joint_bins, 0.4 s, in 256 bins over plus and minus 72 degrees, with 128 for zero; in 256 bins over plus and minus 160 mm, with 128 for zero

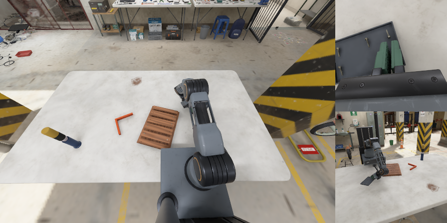R joints -5 68 72 -28 91 -21, 485 -49 26, -64 -54 -54, -65 76 0, 6. Torso joints 478. Base. Camera 10 164 733, 55 -2 -83, -3 -100 0

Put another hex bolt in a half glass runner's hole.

127 121 135 130 127 129 0 128 128 128 128
